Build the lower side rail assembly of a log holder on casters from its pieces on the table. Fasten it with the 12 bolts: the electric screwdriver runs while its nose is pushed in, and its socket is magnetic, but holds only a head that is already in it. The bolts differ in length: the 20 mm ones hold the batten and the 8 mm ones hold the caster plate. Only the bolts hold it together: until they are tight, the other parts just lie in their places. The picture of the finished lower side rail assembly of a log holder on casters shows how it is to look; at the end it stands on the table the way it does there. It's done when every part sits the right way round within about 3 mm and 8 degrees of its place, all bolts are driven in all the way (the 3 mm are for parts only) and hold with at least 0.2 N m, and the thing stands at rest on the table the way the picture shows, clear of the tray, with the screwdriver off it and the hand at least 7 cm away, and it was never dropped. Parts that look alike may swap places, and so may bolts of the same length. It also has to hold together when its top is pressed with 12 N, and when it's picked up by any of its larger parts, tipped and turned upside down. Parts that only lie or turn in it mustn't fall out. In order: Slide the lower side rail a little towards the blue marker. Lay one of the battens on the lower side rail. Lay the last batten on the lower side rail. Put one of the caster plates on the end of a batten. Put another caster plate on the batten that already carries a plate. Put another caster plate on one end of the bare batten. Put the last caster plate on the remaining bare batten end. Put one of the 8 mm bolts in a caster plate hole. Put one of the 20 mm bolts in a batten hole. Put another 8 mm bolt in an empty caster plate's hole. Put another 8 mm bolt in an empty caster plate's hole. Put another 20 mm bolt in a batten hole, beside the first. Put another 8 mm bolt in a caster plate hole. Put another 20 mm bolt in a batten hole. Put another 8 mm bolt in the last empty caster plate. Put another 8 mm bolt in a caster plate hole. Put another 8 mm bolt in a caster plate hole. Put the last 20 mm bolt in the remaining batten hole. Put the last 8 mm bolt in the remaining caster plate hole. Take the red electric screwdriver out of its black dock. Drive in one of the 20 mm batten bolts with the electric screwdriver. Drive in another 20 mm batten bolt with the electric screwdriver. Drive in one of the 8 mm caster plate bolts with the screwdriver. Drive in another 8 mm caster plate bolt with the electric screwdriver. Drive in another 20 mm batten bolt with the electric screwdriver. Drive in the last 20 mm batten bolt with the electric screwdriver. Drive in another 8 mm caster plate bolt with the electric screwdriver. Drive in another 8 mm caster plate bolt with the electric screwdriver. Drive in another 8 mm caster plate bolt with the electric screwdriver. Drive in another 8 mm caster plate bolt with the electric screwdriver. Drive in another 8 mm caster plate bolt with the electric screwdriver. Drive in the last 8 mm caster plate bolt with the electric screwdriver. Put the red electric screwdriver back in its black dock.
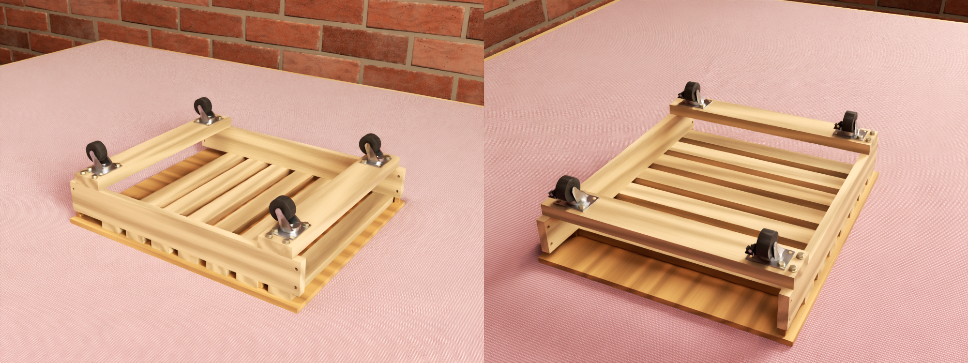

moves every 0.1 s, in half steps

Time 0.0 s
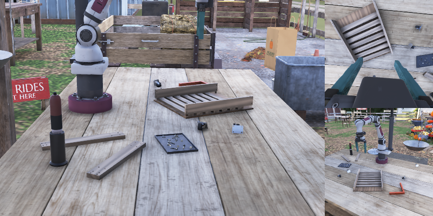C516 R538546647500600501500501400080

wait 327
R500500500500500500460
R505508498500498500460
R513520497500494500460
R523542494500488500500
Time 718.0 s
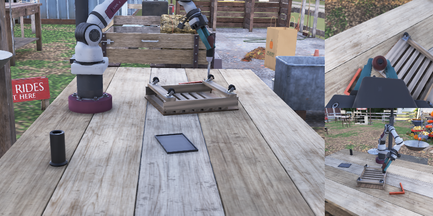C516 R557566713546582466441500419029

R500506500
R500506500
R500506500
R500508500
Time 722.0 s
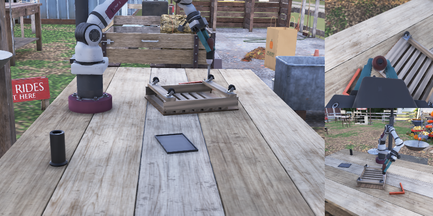C516 R557569713547582466442500419029

hold
R501508498
hold
R501508498
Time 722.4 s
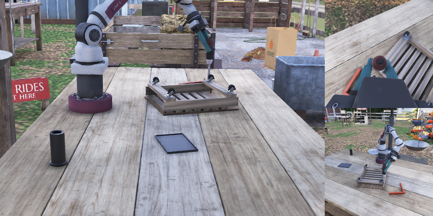C516 R557569713546582466442500419029

hold
R503508499
hold
hold
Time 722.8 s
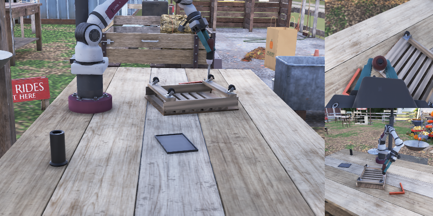C516 R558569713546582466442499419029

hold
R501508498
R502510501
hold
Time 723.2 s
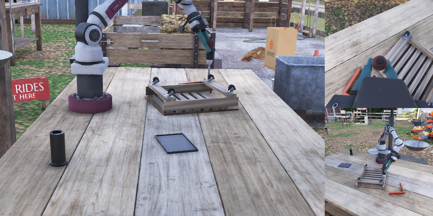C516 R558569713546582466442499419029

R501508498
hold
R501508498
hold
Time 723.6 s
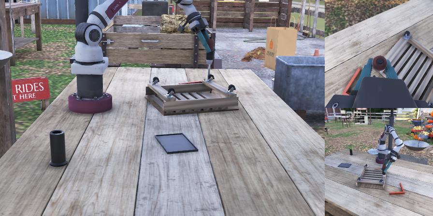C516 R557569713546582466442499419029

R500508500
hold
hold
hold
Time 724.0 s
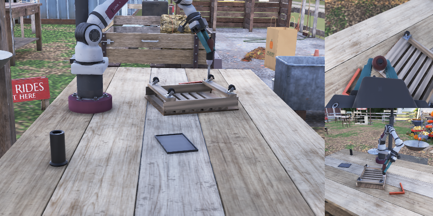C516 R557570713546582466441499419029

hold
hold
hold
hold
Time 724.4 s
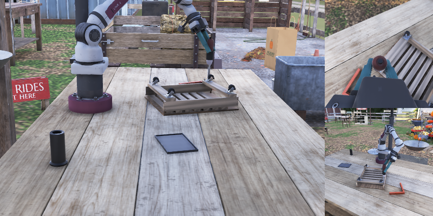C516 R557569713546582466442499419029

hold
hold
hold
hold
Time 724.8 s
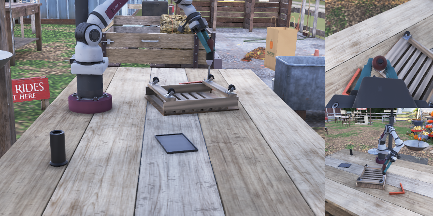C516 R557570713546582466442499419029

hold
hold
R501506498
R496476494504500495500
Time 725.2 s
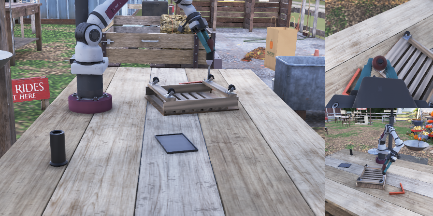C516 R557569713547582466442500419029

R488438488509500491500
R486440488505508494500
R485478495496518503500
R486508502493520505500
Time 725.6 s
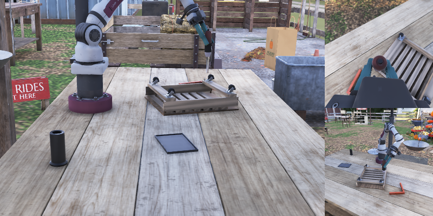C516 R554561711545581464435502424029

R487522505495516506500
R490518502498510504500
hold
R500500500
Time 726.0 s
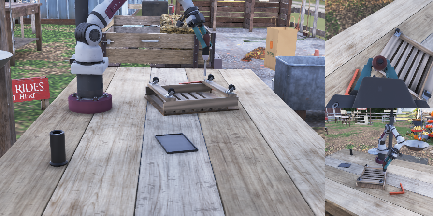C516 R553564712542582460431500428029

hold
hold
hold
hold
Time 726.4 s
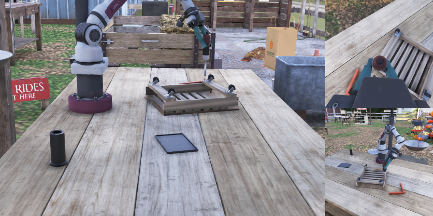C516 R553564712542582460431500428029

hold
hold
hold
hold
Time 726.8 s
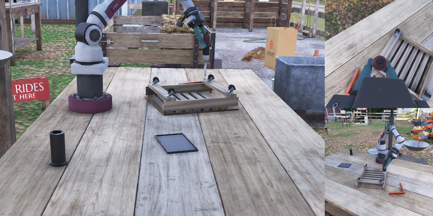C516 R553564712542582460431500428029

hold
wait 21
R500502500
R500506500
R500508500
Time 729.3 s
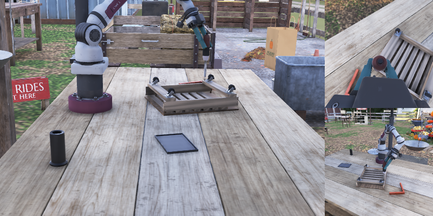C516 R553565712542582460431500428029

R500508500
R500506500
R500506500
R498506499
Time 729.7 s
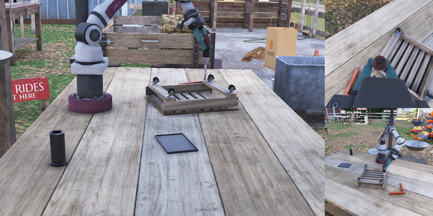C516 R553567712542582460431500428029

R497508501
R497510501
hold
hold
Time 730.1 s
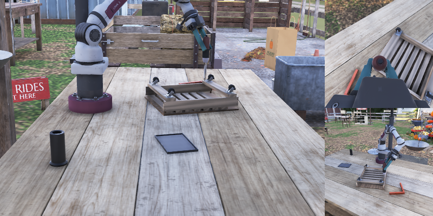C516 R553567712542581460431500428029

R498508499
hold
R500510500
hold
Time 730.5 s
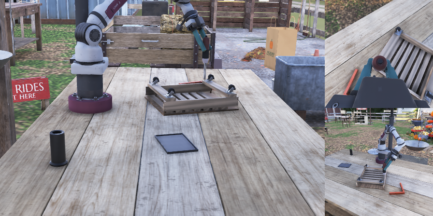C516 R552568712542582460431500428029

hold
hold
hold
hold
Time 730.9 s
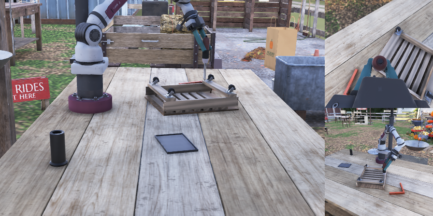C516 R552568712542582460431500428029

hold
hold
hold
hold
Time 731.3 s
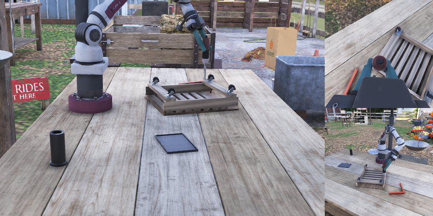C516 R552568712542582460431500428029

hold
hold
hold
hold
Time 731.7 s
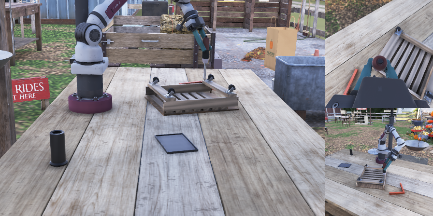C516 R552568711542582460431500428029

hold
hold
hold
hold
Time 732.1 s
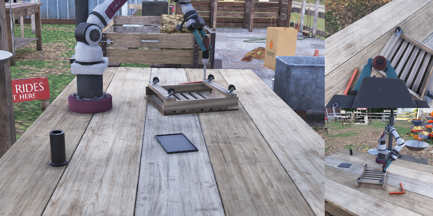C516 R552568711542582460431500428029

R500506500
R500508500
R501510498
hold
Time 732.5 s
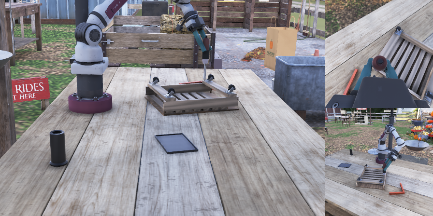C516 R552568711542582460431500428029

hold
hold
R500508500
hold
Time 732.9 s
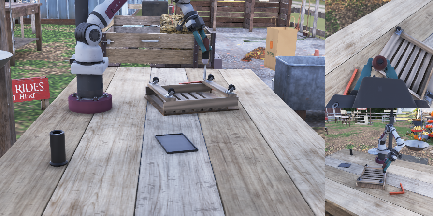C516 R552568711542582460431500428029

hold
hold
hold
R500508500
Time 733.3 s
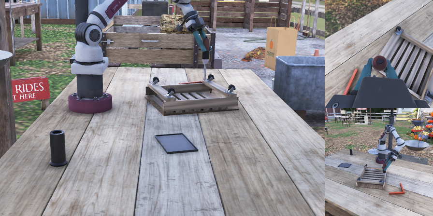C516 R552569711542582460431500428029

hold
hold
hold
hold
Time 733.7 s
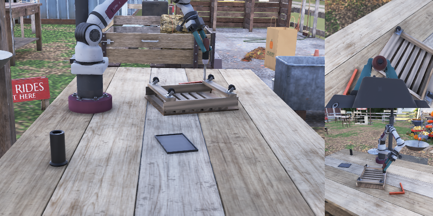C516 R552569712542582460431500428029

R500508500
hold
hold
hold
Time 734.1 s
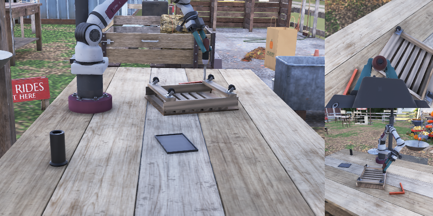C516 R552569712542582460431500428029

hold
hold
hold
R500508500
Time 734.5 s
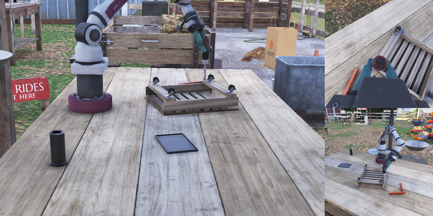C516 R552569712542582460431500428029

hold
R500508500
R500508500
hold
